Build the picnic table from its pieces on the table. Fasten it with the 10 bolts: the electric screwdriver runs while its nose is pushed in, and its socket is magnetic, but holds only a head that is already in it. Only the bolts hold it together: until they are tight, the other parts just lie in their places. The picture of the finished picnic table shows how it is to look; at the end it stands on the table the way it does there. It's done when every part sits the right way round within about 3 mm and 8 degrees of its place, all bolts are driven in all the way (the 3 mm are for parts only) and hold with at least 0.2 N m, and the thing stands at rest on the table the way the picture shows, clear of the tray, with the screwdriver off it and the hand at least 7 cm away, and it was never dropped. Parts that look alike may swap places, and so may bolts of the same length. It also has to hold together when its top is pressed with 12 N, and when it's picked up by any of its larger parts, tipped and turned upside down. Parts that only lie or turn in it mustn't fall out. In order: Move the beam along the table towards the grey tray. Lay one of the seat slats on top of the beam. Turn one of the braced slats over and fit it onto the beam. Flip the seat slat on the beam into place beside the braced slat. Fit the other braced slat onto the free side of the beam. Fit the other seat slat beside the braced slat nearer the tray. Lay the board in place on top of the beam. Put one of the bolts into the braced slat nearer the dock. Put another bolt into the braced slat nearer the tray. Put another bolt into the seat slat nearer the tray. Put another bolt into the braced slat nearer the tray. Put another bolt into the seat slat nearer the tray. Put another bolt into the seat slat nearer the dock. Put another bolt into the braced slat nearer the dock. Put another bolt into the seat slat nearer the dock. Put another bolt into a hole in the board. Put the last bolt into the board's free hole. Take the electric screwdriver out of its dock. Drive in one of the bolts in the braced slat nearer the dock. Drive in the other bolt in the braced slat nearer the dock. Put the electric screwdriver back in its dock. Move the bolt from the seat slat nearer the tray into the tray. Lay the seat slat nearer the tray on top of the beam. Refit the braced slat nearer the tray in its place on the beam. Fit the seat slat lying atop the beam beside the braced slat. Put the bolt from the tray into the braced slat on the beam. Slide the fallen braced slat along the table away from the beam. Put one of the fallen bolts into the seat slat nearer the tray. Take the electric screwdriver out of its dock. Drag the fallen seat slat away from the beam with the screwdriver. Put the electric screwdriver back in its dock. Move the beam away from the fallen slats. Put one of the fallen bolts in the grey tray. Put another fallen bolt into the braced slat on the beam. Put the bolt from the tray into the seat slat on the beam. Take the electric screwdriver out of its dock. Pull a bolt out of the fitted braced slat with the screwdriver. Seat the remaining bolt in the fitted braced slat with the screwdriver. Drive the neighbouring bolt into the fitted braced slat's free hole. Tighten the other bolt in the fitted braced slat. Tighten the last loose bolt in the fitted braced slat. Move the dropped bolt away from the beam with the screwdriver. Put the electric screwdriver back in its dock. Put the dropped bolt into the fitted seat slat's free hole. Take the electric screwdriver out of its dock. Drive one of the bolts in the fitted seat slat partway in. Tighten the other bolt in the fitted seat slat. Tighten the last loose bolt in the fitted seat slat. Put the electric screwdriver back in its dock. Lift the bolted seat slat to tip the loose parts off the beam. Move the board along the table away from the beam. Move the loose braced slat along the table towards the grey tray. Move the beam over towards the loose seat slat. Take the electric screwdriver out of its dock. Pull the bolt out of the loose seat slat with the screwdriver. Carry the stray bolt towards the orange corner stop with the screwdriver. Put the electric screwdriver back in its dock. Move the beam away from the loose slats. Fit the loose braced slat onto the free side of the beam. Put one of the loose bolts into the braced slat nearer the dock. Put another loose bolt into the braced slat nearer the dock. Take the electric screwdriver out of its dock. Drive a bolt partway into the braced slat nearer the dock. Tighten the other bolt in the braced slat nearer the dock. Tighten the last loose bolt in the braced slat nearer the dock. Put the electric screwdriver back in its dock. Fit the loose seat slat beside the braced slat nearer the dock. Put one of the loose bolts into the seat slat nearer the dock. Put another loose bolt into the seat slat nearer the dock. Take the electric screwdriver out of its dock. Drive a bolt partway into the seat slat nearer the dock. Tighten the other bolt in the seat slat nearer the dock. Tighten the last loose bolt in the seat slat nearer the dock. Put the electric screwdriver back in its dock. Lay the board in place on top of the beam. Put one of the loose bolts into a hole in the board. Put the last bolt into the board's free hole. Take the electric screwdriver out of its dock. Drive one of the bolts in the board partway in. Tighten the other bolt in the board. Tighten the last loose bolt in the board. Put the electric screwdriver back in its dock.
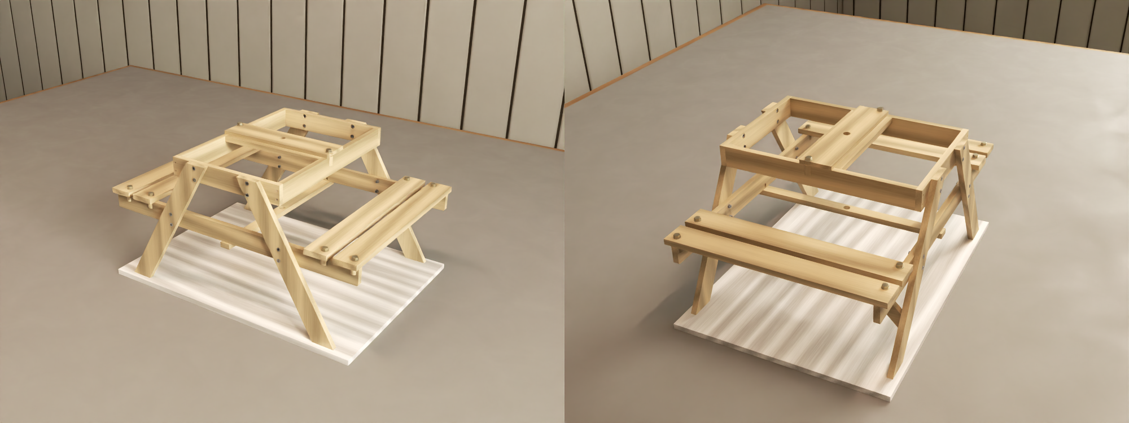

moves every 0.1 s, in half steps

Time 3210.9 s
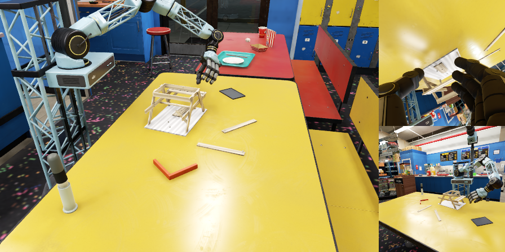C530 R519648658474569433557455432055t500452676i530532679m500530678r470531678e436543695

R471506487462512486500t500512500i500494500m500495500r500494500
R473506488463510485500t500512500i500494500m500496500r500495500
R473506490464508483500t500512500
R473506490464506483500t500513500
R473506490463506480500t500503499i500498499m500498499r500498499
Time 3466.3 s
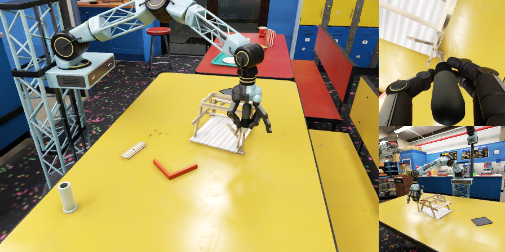C530 R553641511502600499597497477024t500478675i530518677m500526678r470595676e470537586

R496496503500578500500e510512524
R494496503500578500500
R495496504500578500500
R498496504500578500500
R499496506501578498500
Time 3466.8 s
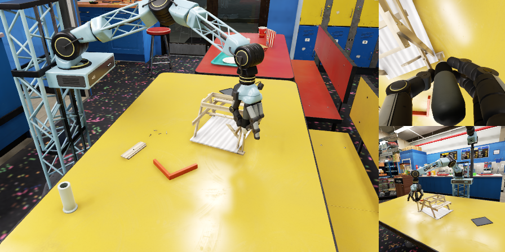C530 R553641512501600498556497417024t500478675i530519677m500526678r470595676e472540591

R497496505501578498500i500480491e508516518
R497496505500578500500
R499496506500578500500
R502494505500578500500
R501496503500578500500e509520509
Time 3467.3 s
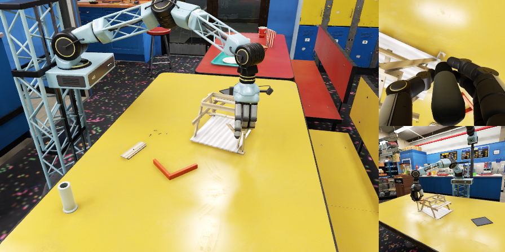C530 R553641513499600498485498401024t500478675i530518677m500526678r470595676e474544595

R504498505500578500500
R503496506500578500500
R502494505500576500500
R503496504501564498500e505516507
R502496501499536497500
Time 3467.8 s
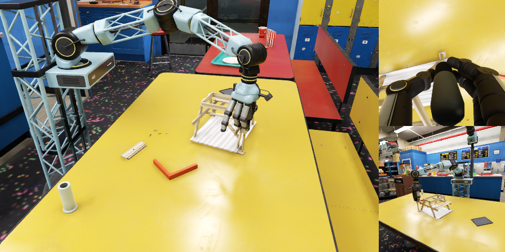C530 R553641514498600499430498429024t500478675i530518677m500526678r470595676e476550597

hold
R498496499500500500500
hold
R500496500
hold
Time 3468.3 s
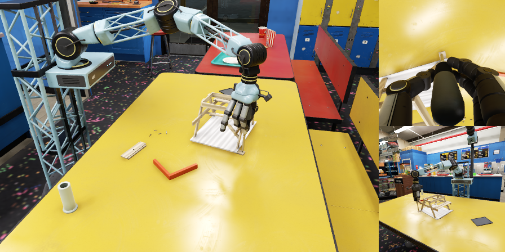C530 R554641514498600499427498432024t500478675i530518677m500526678r470595676e476550597

hold
hold
hold
hold
hold
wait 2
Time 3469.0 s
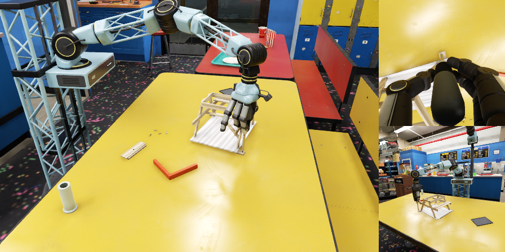C530 R553641514498600499427498432024t500478675i530518677m500526678r470595676e476550597

hold
hold
hold
hold
hold
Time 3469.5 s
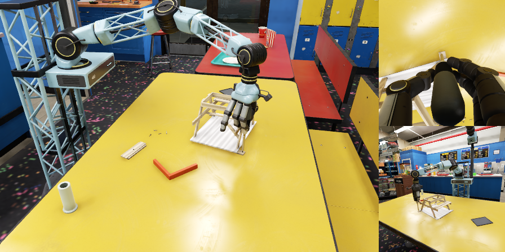C530 R553641514498600499427498432024t500478675i530518677m500526678r470595676e476550597

hold
hold
hold
hold
hold
hold
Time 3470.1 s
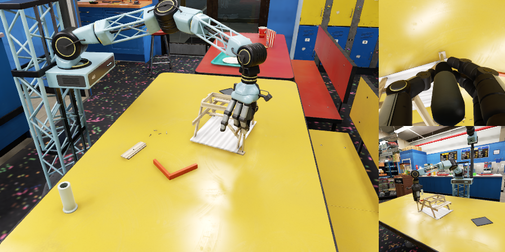C530 R553641514498600499427498432024t500478675i530518677m500526678r470595676e476550597

hold
hold
hold
hold
hold
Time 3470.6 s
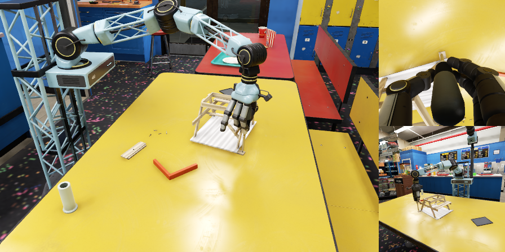C530 R553641514498600499427498432024t500478675i530518677m500526678r470595676e476550597

hold
hold
hold
hold
hold
hold
